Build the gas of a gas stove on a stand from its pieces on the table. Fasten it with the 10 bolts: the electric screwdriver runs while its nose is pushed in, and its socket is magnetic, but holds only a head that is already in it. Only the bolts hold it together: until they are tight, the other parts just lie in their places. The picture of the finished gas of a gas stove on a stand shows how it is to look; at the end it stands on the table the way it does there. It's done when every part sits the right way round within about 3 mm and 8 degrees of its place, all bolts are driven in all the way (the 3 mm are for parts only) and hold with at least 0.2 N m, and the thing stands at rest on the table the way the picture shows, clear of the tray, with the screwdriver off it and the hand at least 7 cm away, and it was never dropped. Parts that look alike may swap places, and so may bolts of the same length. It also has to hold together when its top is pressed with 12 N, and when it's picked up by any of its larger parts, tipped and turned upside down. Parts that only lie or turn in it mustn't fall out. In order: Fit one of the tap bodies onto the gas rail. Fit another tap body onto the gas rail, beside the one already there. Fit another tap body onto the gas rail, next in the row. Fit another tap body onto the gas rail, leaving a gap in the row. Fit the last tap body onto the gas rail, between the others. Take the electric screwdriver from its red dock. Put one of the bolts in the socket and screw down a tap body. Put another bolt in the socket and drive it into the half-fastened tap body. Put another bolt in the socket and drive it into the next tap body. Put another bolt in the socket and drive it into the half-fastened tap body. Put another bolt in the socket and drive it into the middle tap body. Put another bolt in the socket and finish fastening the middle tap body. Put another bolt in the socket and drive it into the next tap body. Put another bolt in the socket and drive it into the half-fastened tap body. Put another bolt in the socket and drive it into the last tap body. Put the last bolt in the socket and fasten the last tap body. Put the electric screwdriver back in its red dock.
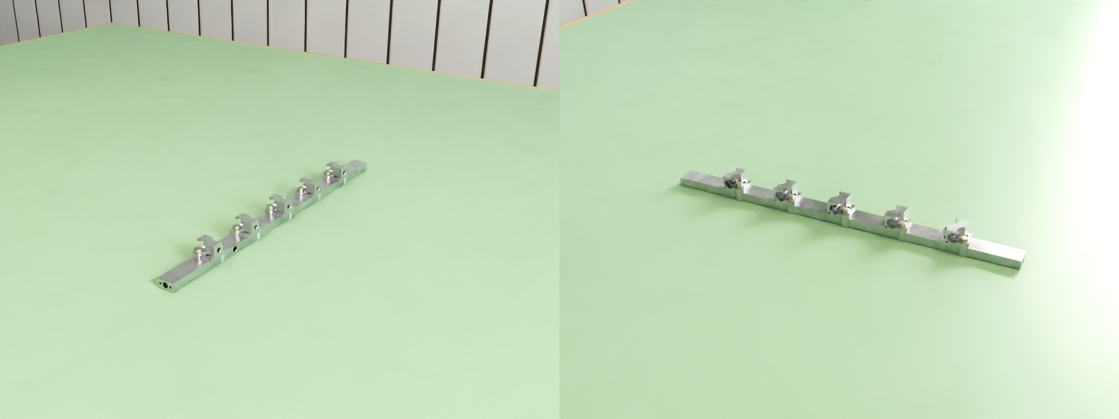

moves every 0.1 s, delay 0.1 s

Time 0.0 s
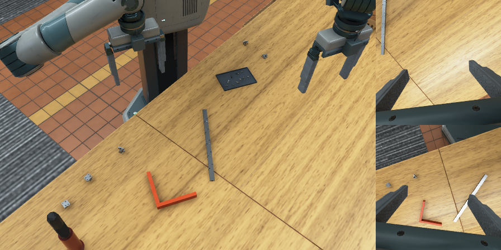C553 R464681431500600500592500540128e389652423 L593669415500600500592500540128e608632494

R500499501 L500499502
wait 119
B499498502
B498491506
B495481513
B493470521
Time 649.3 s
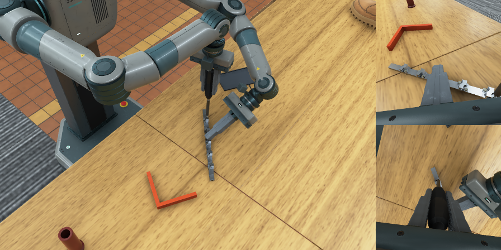C553 R518716451500600500591500458028e449655402 L517746422427553457449499586000e537691529

hold
hold
hold
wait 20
R499499500
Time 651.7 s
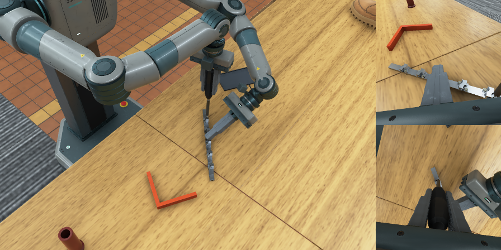C553 R518716451500600500591500458028e449655402 L517746422427553457449499586000e537691529

R499500500
R500501500
R500502500
R499502500
R499502500
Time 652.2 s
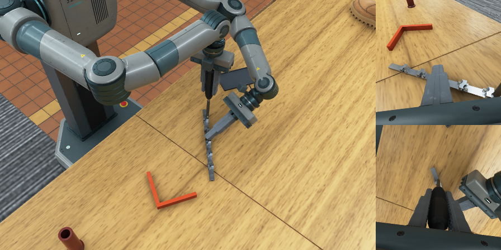C553 R518716450500600500591500458028e449655402 L517746422427553457449499586000e537691529

hold
hold
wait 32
R497499500
R496498499
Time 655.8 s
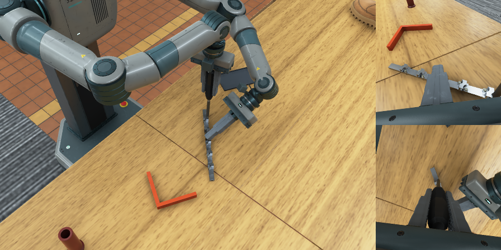C553 R518717450499600500591500458028e449655403 L517746422427553457449499586000e537691529

R497498498
hold
R500497499
R500497501
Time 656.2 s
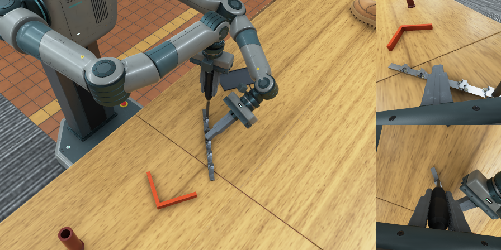C553 R518717450500600500591500458028e448656402 L517746422427553457449499586000e537691529

R498498502
R496499502
R496499500
hold
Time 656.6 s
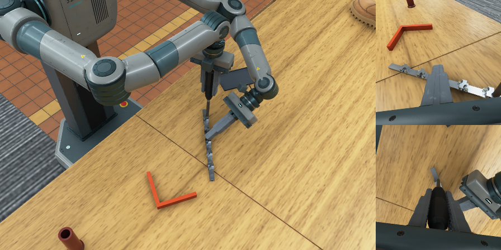C553 R518717451500600500591500458028e449655402 L517746422427553457449499586000e537691529

R499498499
hold
hold
hold
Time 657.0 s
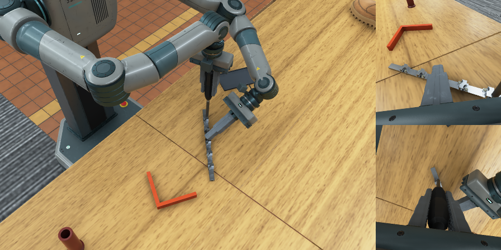C553 R518717450500600500591500458028e448656402 L517746422427553457449499586000e537691529

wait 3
R498499500
R498502500
R498505500
R499507500
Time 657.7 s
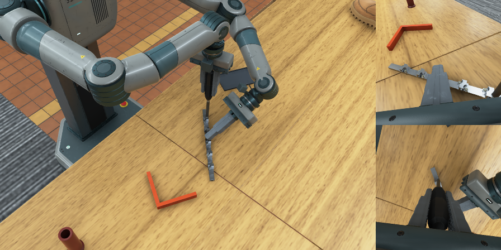C553 R518717450500600500591500458028e448656402 L517746422427553457449499586000e537691529

R499507499
R499506499
R498506499
hold
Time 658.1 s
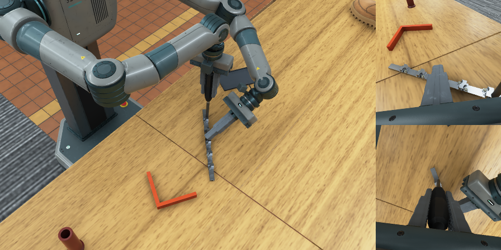C553 R518719450500600500591500458028e448657402 L517746422427553457449500586000e537691529

hold
R499504499
hold
hold
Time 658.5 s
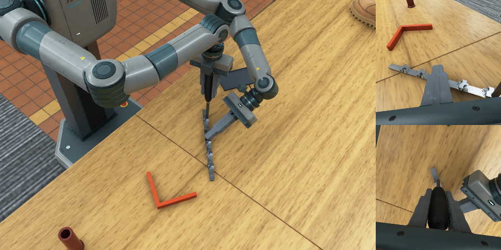C553 R518720450500600500591500458028e448657402 L517746422427553457449499586000e537691529

L499500501
L499501501
L499503502
L500504502
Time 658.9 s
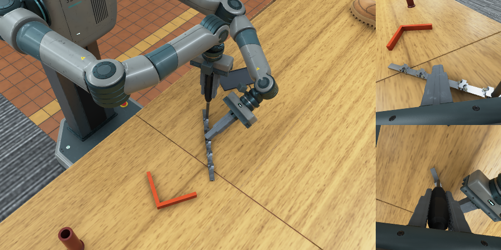C553 R518720450500600500591501458028e448657402 L517746422427553457449499586000e537691529

L501504502
L501504501
R499504499 L500503500
L499503500
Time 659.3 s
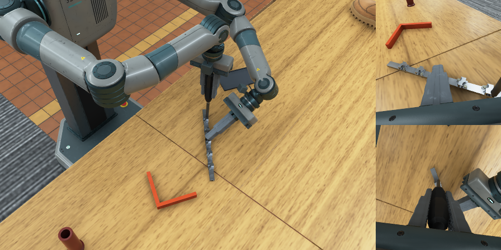C553 R518720450499600500591501458028e448657402 L517748423427553457449500586000e537692529

R499504500 L498503500
L498504501
L499505501
L499506501
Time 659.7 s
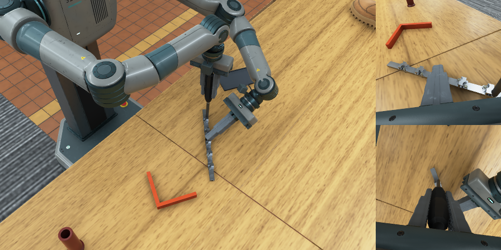C553 R518720450499600500591500458028e448657402 L517748422427552457449500586000e537693529

R499503499 L499507500
hold
L498507501
hold
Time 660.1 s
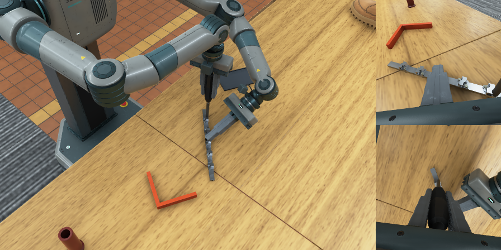C553 R518720450500600500591500458028e448658402 L518748422426552457449500586000e536693528

R499503499
hold
hold
R499503499
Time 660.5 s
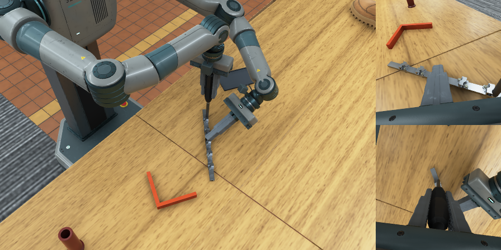C553 R518720450499600500591500458028e448658402 L518748422426552456449500586000e536693528

hold
R499504499
hold
hold
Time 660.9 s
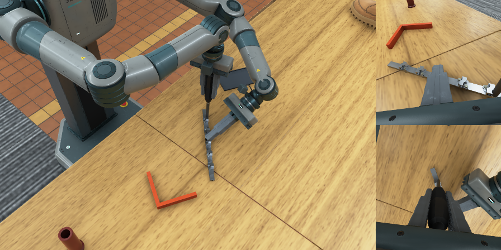C553 R518720450499600500591501458028e448658402 L518748422426552456449500586000e536693528

hold
hold
hold
hold
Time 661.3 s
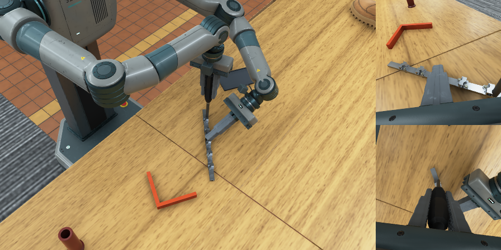C553 R518720450500600500591500458028e448658402 L518748422426552456449500586000e536693528

hold
hold
hold
hold
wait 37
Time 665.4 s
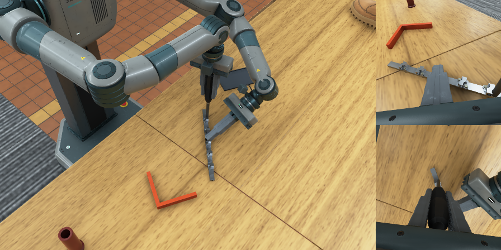C553 R518720450500600500591501458028e448658402 L518748422426552456449500586000e536693528

hold
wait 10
R499501499
R499498499
R499496499
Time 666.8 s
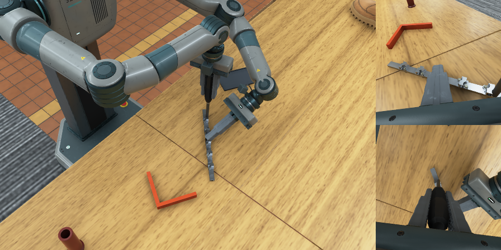C553 R518720450500600500591501458028e448658402 L518748422426552456449500586000e536693528

R499494499
R499494499
R499492499
R499489500
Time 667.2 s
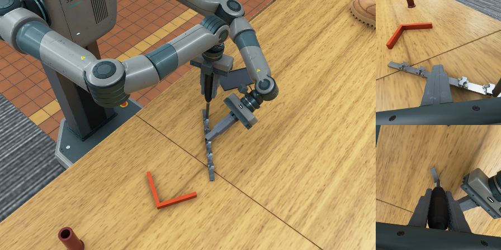C553 R518720450499600500591501458028e448657402 L518748422426551457449500586000e536693528

R499487500
R497485498 L498505502
R494481494500501500500 L497502502
R487478486500504500500 L497495502
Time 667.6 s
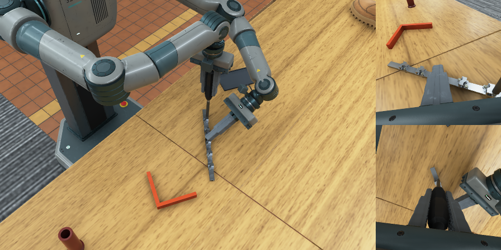C553 R518717450500600500591500458028e448655402 L518748422426552457449500586000e536693529

R479476476500507500500 L497486503501500499514
R470478463500511500500 L498474507501500499508
R462480452500514500500 L501463513500500499506
R456482446500516500500 L504457522
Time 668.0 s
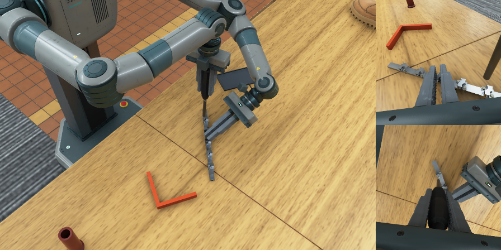C553 R514710444500600500588500452028e444652397 L517745423427552457449499586006e538691530

R454483443500518500500e449492457 L506455531500500500521
R452485442500518500500 L506454539e515475540
R451486442500518500500 L506454545500500501507
R449486443500518501500 L502457547
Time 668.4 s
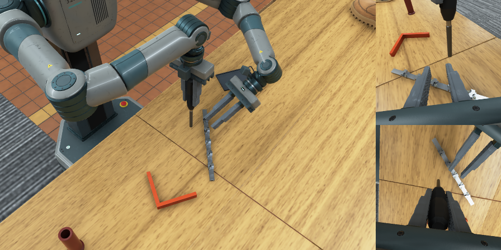C553 R501705427501600500578499438028e429649383 L519732431427553457449500586032e542684541

R447486444500518501500 L497463545
R447485445500518501500 L492471539501501501500
R448484445500518500500 L490478532
R450483443500518500500 L489485523
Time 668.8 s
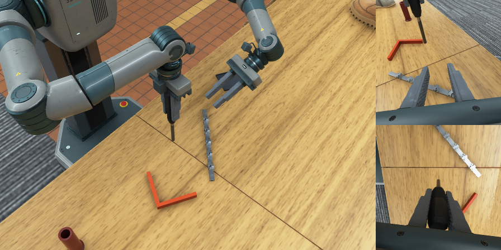C553 R486702410500600500565500424028e411647372 L519720444427553456448500586039e545678556

R451483441500518500500 L490491515
R451485441500518501500
R451486441500518501500 L495498504
R451486441500518500500
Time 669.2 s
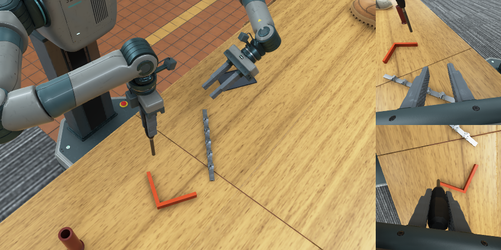C553 R471697392500600500549500413028e392646365 L516717450427553457449499586039e546676562

R450486440500518500500e445496492
R450486441500518500500
R450486442499518500500
R451486443499518500500
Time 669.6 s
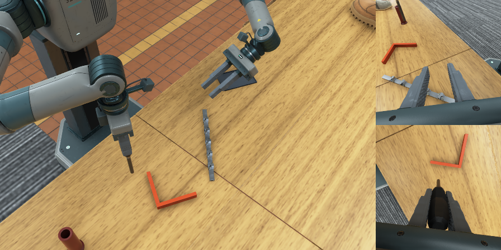C553 R457693373500600501532500405028e374646362 L516717450426553457449499586039e546676562

R452485444499518501500
R452484444500519501500
R452484444500518500500e465489503
R451485443499518500500
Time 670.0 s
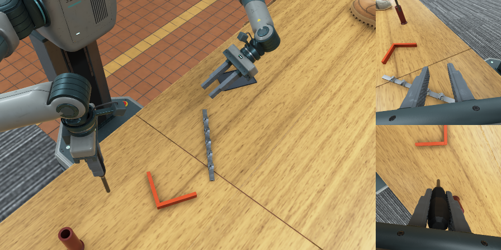C553 R442689355500600500513500401028e360645361 L516717450426553457449499586039e546676562

R451487444499518500500
R455491449499517500500
R461496455499515500500
R470502465499512500500
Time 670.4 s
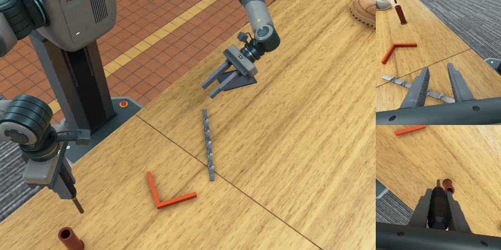C553 R428686338500600501494501400028e350643362 L516717450426553457449499586039e546676562

R478507475499508501500
R486509486499505501500
R492508493e498501501
Le500500497
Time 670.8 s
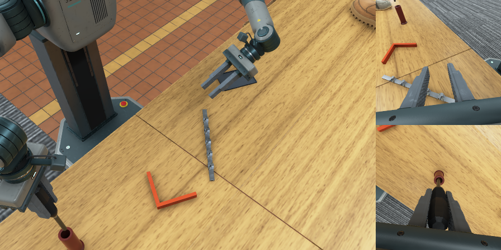C553 R420688328500600500484500401028e346644363 L516717450426553457449498586039e546676562

R498501500
hold
hold
hold
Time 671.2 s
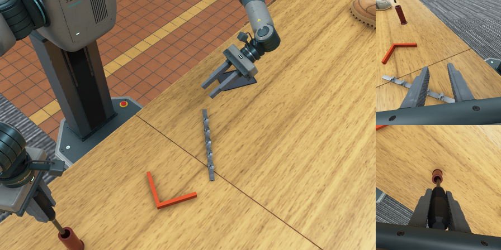C553 R419689327499600500483500402028e345644363 L516717450426553457449499586039e546676562

hold
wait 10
R499500502
R499504502
R498510502
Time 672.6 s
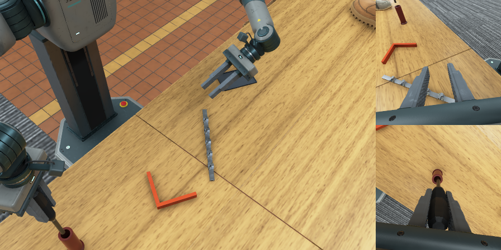C553 R419689327500600500483500402028e345644363 L516717450426553457449498586039e546676562

R498518501
R497527501
R497535502
R498542503
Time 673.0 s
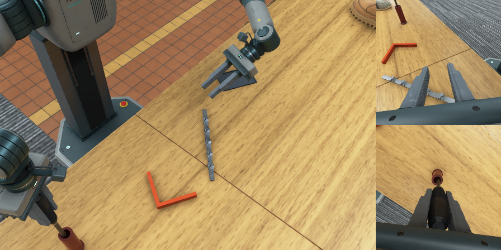C553 R419696327499600500483500402028e343646363 L516717450426553457449499586039e546676562

R498547503
R499548503
R500545503500500499500
R500538502
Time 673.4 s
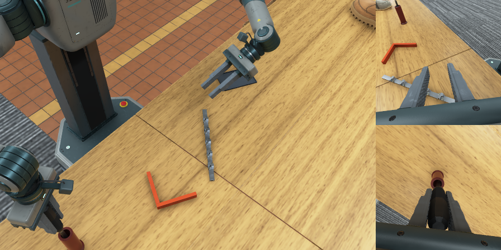C553 R418710328499600500483500402028e341651363 L516717450426553457449499586039e546676562

R500529502
R499520501
R500512501
R500508501
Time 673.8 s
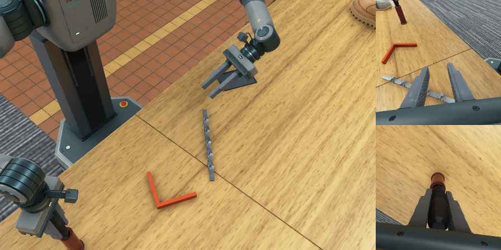C553 R418720328500600500483500402028e340655363 L516717450426553457449499586039e546676562

hold
hold
hold
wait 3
R498500500500500501522
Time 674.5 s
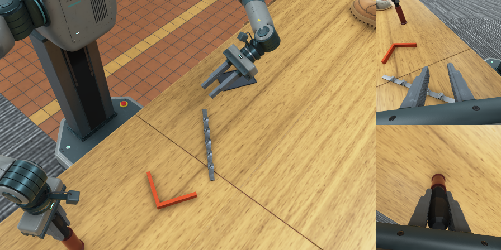C553 R419721328501600500483500401028e340656363 L516717450426553457449499586039e546676562

hold
hold
hold
hold
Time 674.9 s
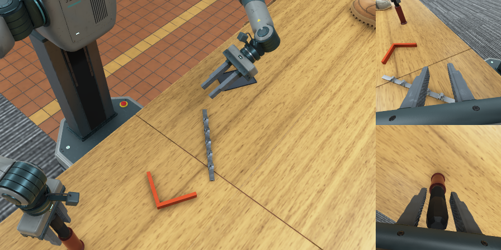C553 R418722328500600501483501402050e340656363 L516717450426553457449498586039e546676562

hold
R500497501
R500494501
R500487501
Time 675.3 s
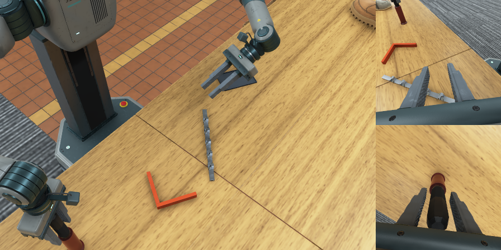C553 R418722328500600500483500402050e341656363 L516717450426553457449499586039e546676562

R500475502
R500463502
R500452502
R500445502
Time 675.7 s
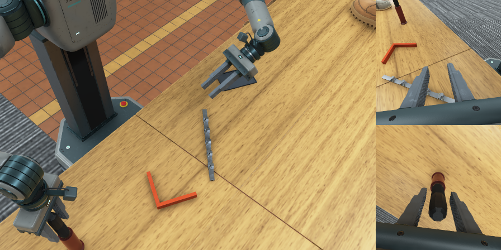C553 R418714328500600500483500401050e341654363 L516717450426553457449499586039e546676562

R499440502
R499440502
R498443502e511478500
R499450501
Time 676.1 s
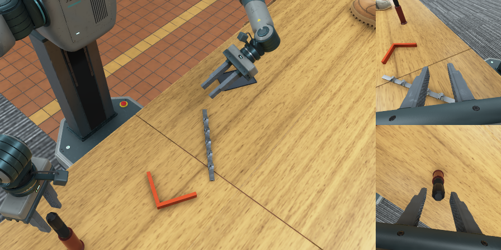C553 R418697328500600500483500401050e342649363 L516717450426553457449499586039e546676562

R499461501
R500472502
R500483502
hold
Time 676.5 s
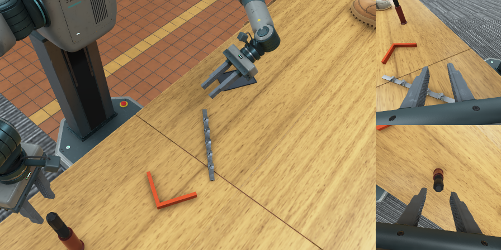C553 R418686328500600500483500401050e345643363 L516717450426553457449499586039e546676562

hold
hold
hold
hold
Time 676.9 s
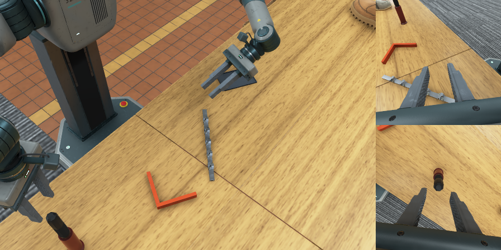C553 R418684328500600500483500401050e345643363 L516717450426553457449499586039e546676562

hold
hold
hold
hold
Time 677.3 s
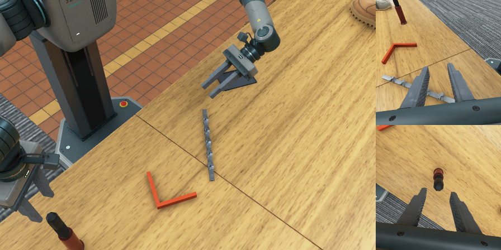C553 R418684328500600500483500401050e345643363 L516717450426553457449499586039e546676562

hold
hold
hold
hold
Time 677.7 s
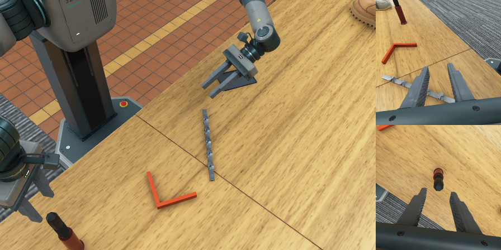C553 R418684328500600500483500401050e345643363 L516717450426553457449499586039e546676562

done
